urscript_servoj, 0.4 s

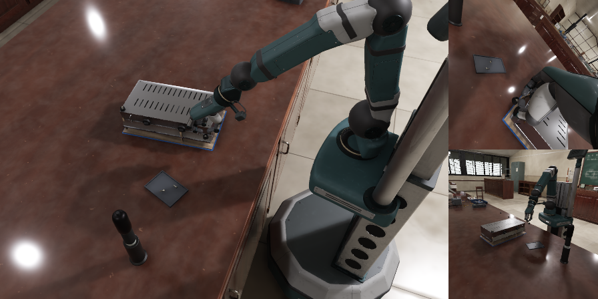R joints -31 4 123 16 0, 464 259 117, 0 0 -100, 86 51 0, 4, tips 17 32 106, 18 58 108, 7 44 69. Torso joints 446. Base. Camera 13 847 944, 34 -53 -78, -84 -53 -1
servoj([-0.5379, 0.0632, 2.1477, 0.2831, 0.0042])
rq_move(245)
set_thumb([0.017, 0.032, 0.106])
set_index([0.018, 0.058, 0.108])
set_middle([0.007, 0.044, 0.069])
set_torso([0.446])
set_base([0.000, 0.000, 0.0000])

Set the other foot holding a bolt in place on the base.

servoj([-0.4942, 0.0491, 2.1534, 0.2916, 0.0040])
rq_move(250)
set_index([0.018, 0.056, 0.107])
set_middle([0.007, 0.044, 0.070])
set_base([0.000, 0.000, 0.0001])
